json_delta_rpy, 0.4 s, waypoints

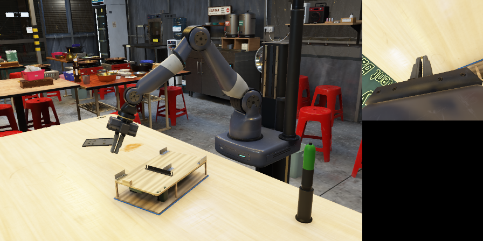R 637 -161 854, 42 -4 -91, -86 31 -41, 6. Base. Camera 1184 949 1332, -60 -75 -29, -78 63 -3

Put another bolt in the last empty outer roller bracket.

{"arm": {"position": {"x": 28.7, "y": 108.0, "z": 17.8}, "rotation": {"roll": -6.6, "pitch": 15.4, "yaw": 18.5}, "grip": 0.00}, "base": {"forward": 0.0, "left": 0.2, "turn_left": 0.0}}
